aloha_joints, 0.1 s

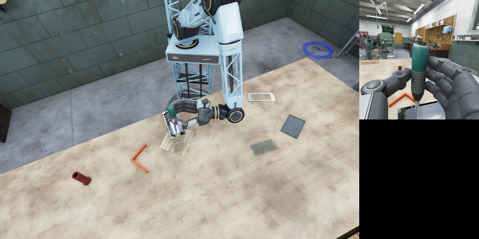R joints -32 49 -1 108 -76 100 -112, 662 59 315, 26 -96 7, -97 -26 0, 25, tips 0 -25 175, 30 23 178, 0 23 177, -30 23 178. Torso joints 526. Base. Camera 1110 251 970, -53 -20 -82, -21 97 -10
[-0.560, 0.850, -0.012, 1.890, -1.321, 1.740, -1.963, 0.16, 0.000, -0.025, 0.175, 0.030, 0.023, 0.178, 0.000, 0.023, 0.177, -0.030, 0.023, 0.178, 0.526, 0.000, 0.000, 0.000]

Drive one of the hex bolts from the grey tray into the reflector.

[-0.560, 0.855, -0.012, 1.888, -1.321, 1.739, -1.961, 0.07, 0.000, -0.004, 0.166, 0.030, 0.011, 0.174, 0.000, 0.011, 0.173, -0.030, 0.010, 0.173, 0.526, 0.000, 0.000, 0.000]
